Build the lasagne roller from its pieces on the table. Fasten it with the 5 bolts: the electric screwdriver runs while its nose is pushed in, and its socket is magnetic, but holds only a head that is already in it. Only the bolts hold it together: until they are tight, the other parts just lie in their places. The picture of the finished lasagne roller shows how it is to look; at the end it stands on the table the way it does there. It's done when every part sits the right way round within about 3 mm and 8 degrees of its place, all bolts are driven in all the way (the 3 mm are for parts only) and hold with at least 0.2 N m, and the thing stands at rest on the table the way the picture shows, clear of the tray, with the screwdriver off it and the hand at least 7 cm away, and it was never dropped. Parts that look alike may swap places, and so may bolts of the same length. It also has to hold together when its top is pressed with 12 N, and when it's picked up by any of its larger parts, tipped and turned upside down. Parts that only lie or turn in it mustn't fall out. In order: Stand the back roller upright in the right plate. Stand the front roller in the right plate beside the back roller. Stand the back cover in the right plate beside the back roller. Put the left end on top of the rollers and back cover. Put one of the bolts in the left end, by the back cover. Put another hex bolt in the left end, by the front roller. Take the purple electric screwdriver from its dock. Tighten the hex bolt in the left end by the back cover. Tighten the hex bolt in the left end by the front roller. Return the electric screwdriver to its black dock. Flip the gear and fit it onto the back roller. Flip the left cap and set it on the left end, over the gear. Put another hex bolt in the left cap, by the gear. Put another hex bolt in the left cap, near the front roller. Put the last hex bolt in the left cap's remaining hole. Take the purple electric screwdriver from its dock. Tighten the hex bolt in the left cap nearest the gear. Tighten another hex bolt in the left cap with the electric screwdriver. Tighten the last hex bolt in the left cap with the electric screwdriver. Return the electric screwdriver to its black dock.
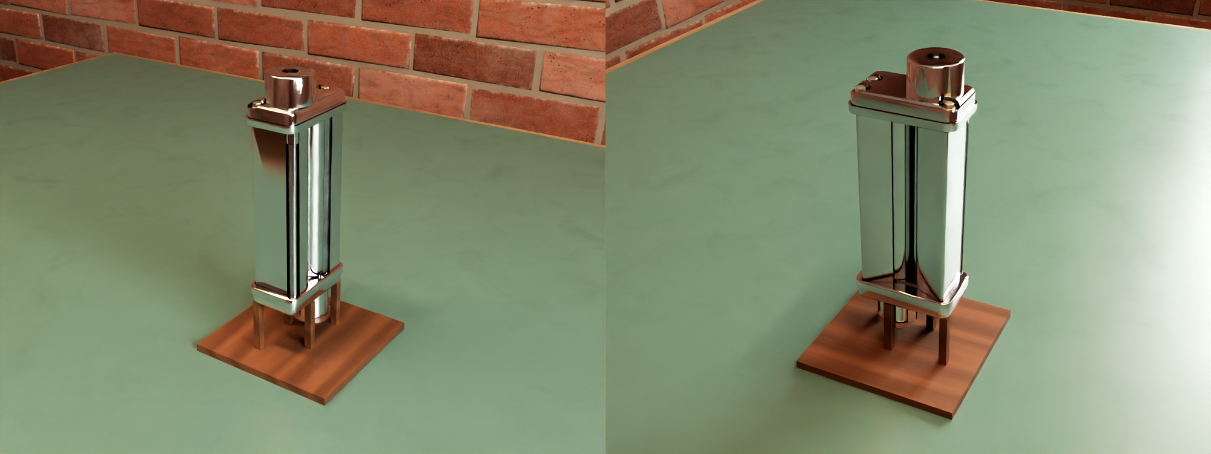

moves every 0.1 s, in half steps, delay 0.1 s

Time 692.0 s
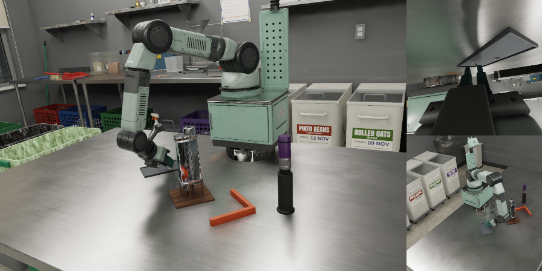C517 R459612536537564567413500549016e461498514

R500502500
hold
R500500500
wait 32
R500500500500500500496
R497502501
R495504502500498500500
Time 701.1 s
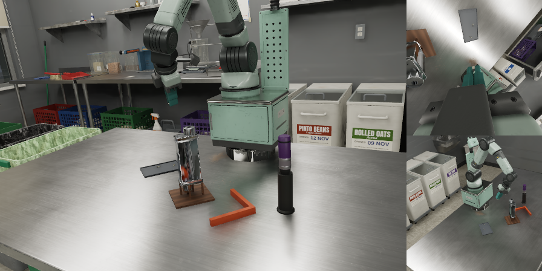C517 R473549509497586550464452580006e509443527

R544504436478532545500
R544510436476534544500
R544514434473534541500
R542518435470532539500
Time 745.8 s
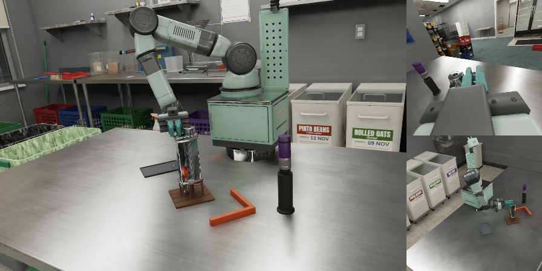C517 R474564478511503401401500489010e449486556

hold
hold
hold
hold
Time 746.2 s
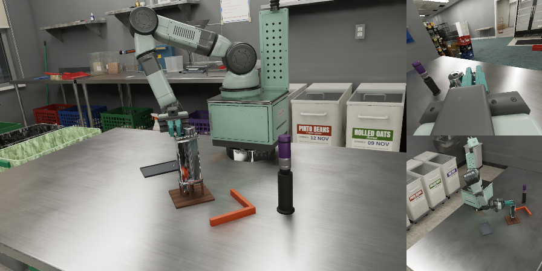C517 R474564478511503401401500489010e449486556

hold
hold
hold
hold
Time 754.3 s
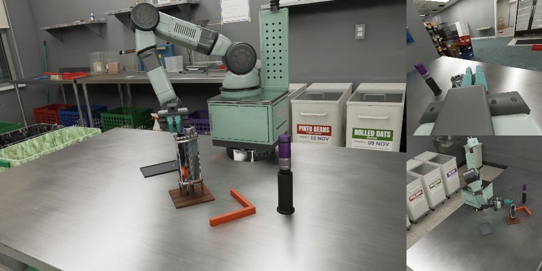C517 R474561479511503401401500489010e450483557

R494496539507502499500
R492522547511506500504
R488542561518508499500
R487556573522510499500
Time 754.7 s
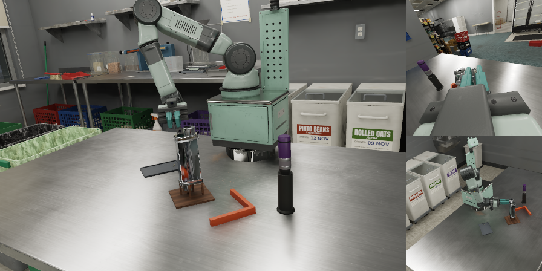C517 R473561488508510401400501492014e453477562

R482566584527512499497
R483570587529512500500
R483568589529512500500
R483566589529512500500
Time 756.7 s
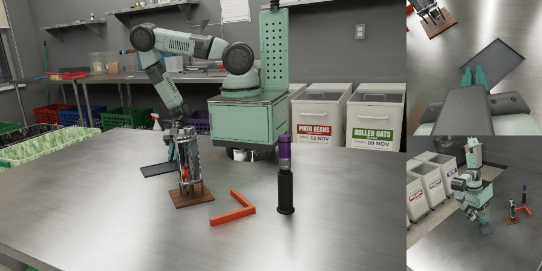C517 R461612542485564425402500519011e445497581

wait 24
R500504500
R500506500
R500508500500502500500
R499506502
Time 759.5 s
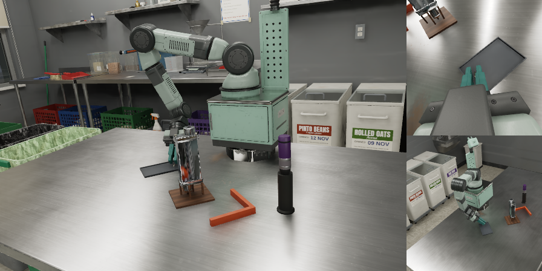C517 R462613542485564425402500519011e445497581

R499506502
hold
R500504500
R500506500
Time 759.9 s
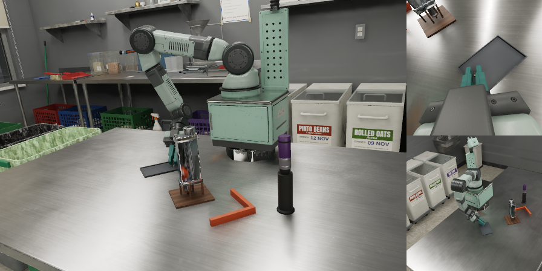C517 R461614542485564425402500520011e445499581

R500506500
R500504500
R500500500
hold
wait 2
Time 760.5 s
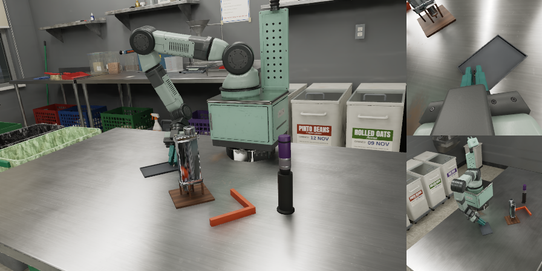C517 R462615542485564425402500520011e444499581

hold
hold
R500500500500500500489
hold
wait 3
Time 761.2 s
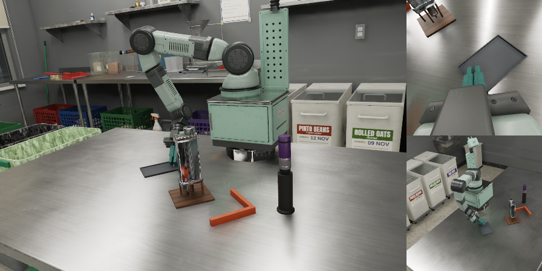C517 R462615542485564425402500520006e444500581

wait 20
R500496500
R501484498
R501470498
R501452498
R500438500
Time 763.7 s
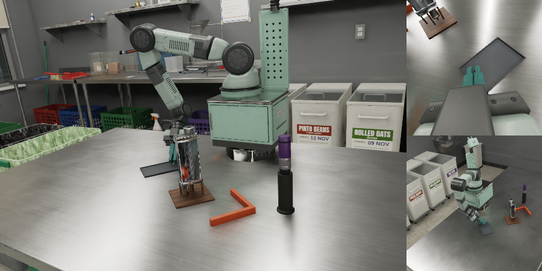C517 R462611542485564425402500520006e445496581

R503438499
R502446501
R500464500
R499476502498500499500
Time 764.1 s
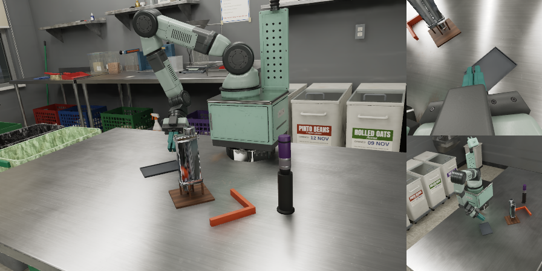C517 R462599542485565425402500520006e451483580

R500488500
hold
hold
R500500500
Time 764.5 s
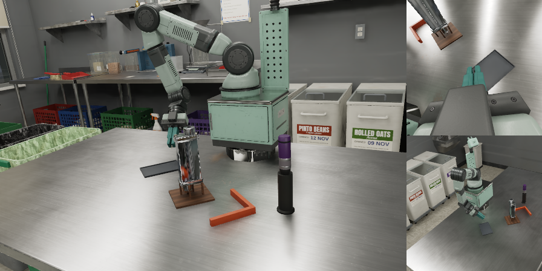C517 R462596542485564425402500520006e452479580

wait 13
R497492497504500500500
R492480488509498500500
R487464479513498499500
R484452471518496499500
R481436463525496498500
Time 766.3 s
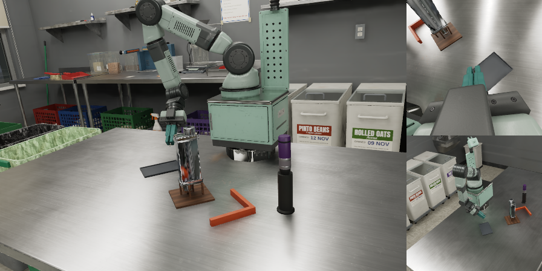C517 R460592540486568428402499519006e456472575

R477422457529494498500
R475418452531494499500
R474416449531494499500
R477426448531494499500
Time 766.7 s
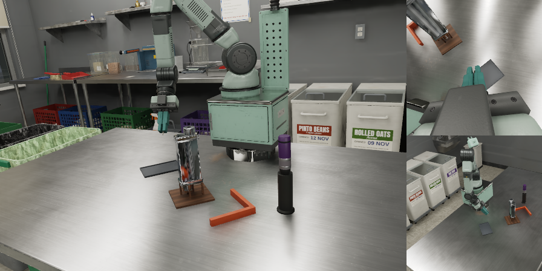C517 R456577531489581443401497515006e477449561

R477438448531494499500
R478452442534492498500
R479466434538490499500
R485480425540490498500
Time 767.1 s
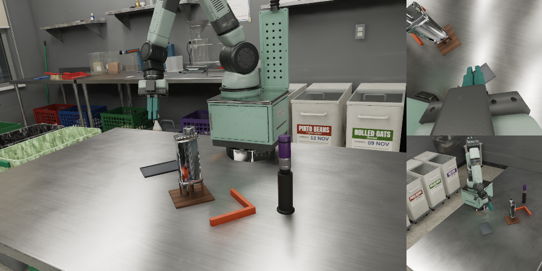C517 R451564520493592462400496508006e497440551

R494490416542488499500
R504496417544486500500
R527500429544484500500
R547500440543484502500e566536396
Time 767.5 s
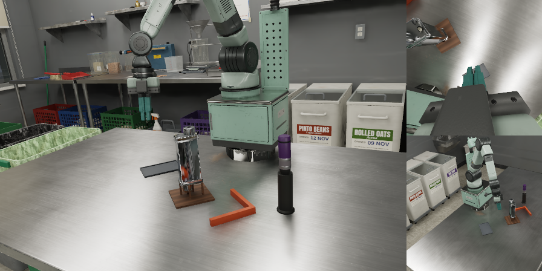C517 R449560503496599490400495498006e503443531

R561500446540484503500e591542394
R574498443540482503500e607552397
R575496435540484504500e603560406
R567496429535486505500e590566420
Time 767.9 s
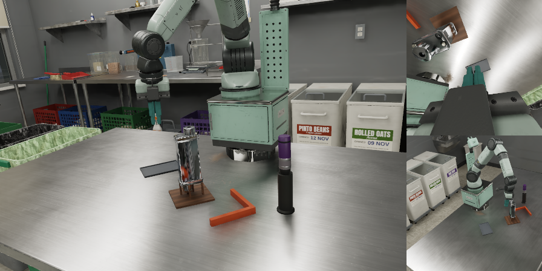C517 R461560491494598520401497484006e521452510

R553498434530488502500e575570430
R541498442525490502500e562570440
R533500451519492502500e550564452
R526502461514494502500e540556463
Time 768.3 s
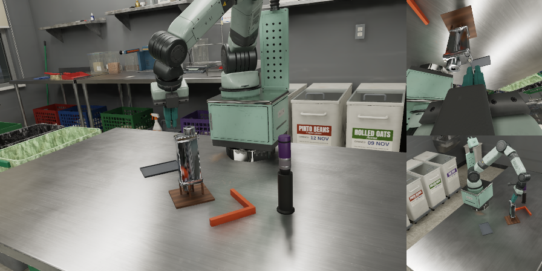C517 R472559478488591541403499475006e537466495

R514512478511496500500
R507522490506498501500e515534481
R502524501
R500520504e512522488
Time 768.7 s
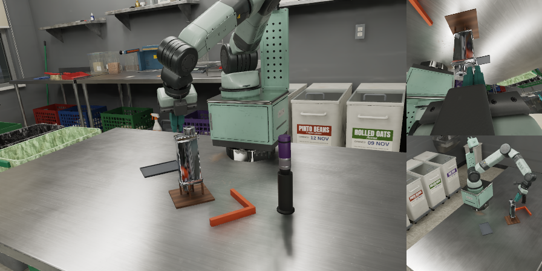C517 R476561472486587548404500472006e543475489

R498516504
R499514502e510520491
R497512501
R500510500e510520491
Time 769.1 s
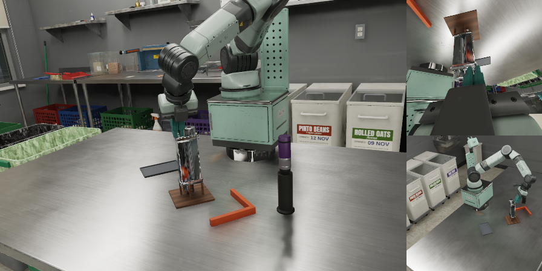C517 R476565473486587548404500472006e545479487

R500506500
hold
hold
hold
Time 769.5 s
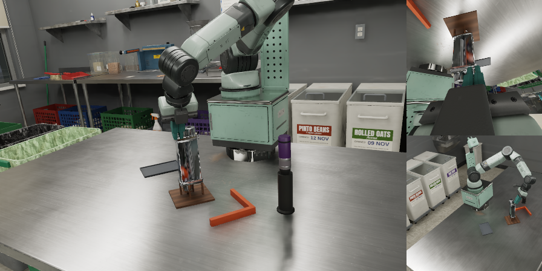C517 R476566473486587548404500472006e547482485

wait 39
R498502499e503508497
R498506499500498500500
R498506499e508516492
Re510518493
R500502500
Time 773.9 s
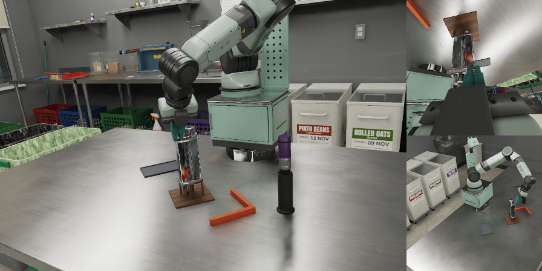C517 R476567472485587548404500471006e547484485

Re509514495
Re509516495
R499500502
Re503508497
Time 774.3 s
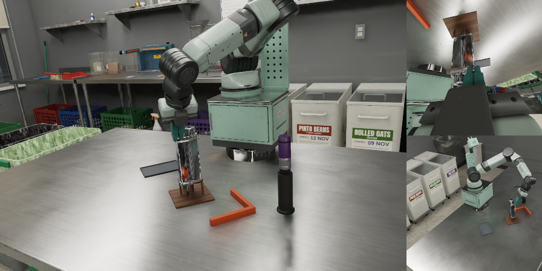C517 R476567472485587548404500471006e550487484

R498500499
hold
R501500498
R501500498500500500500
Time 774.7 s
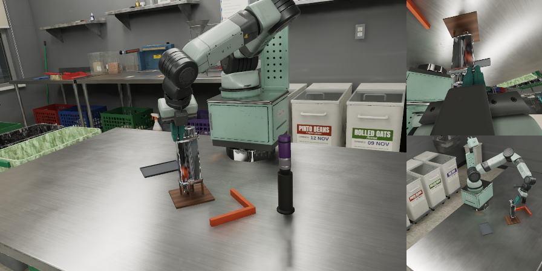C517 R476567472486587548404500471006e550488483

R502500501
R499500502
R499500502
hold
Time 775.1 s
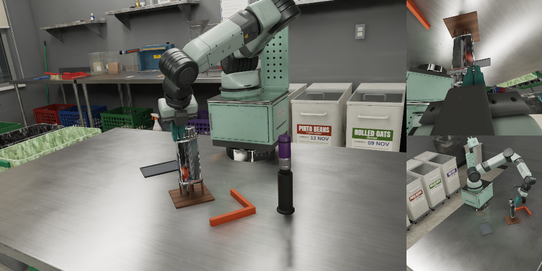C517 R476567472486587548404500471006e550488483

R500500500
hold
R500502500
R500504500
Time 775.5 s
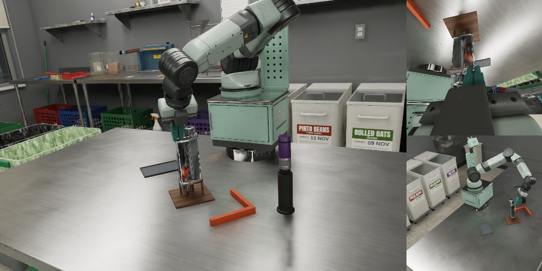C517 R476567472486587548404500471006e550488483

hold
R500502500
hold
hold
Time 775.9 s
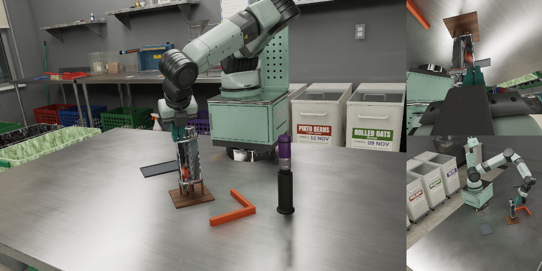C517 R476568472486587548404500471006e550488483

hold
hold
hold
hold
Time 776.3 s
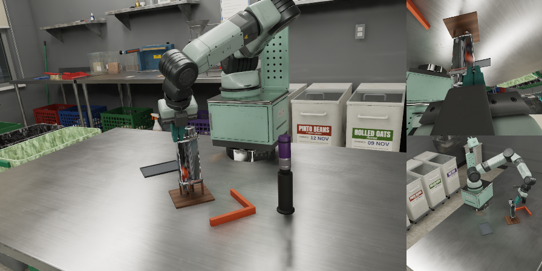C517 R476568472486587548404500471006e550488483

hold
hold
hold
hold
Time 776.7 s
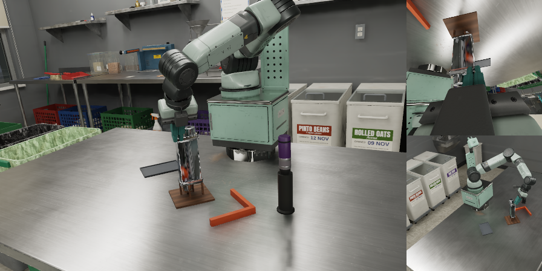C517 R476568472486587548404500471006e550488483

hold
hold
hold
hold
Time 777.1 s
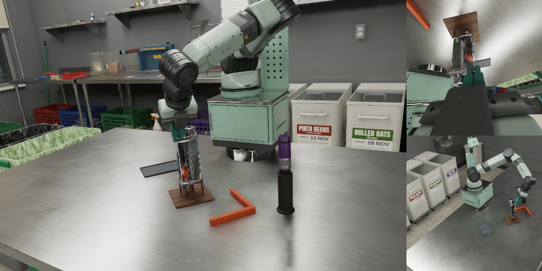C517 R476568472486587548404500471006e550488483

hold
hold
hold
hold
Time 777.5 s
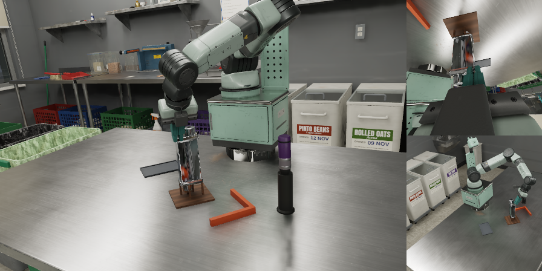C517 R476568472486587548404500471006e550488483

hold
hold
hold
hold
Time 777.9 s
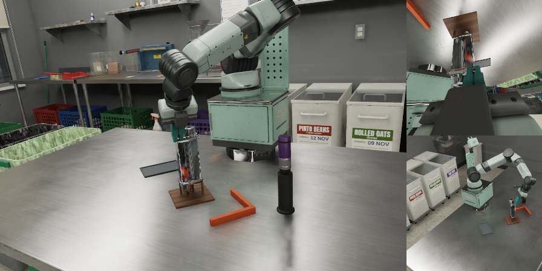C517 R476568472486587548404500471006e550488483

hold
hold
hold
hold
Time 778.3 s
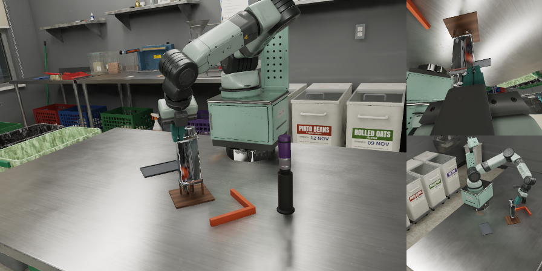C517 R476568472486587548404500471006e550488483

hold
hold
hold
hold
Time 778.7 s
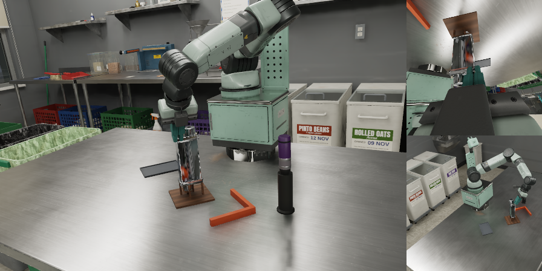C517 R476568472486587548404500471006e550488483

hold
hold
hold
hold
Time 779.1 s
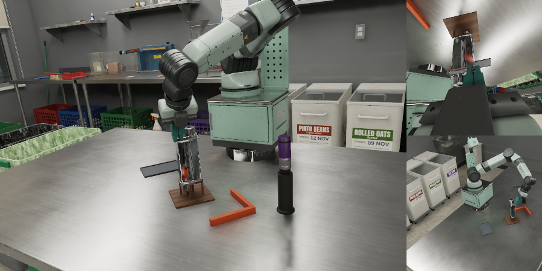C517 R476568472486587548404500471006e550488483

hold
hold
hold
hold
